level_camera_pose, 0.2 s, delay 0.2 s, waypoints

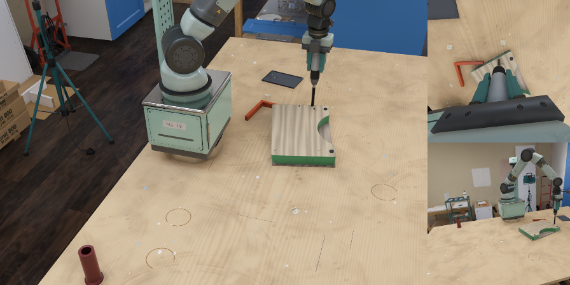R 319 789 1520, 2 100 3, 91 0 -41, 32. Camera 1749, -3 58 81, 100 5 0
R580697630502600503591500459032

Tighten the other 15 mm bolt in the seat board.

R580698630501600501591500459000
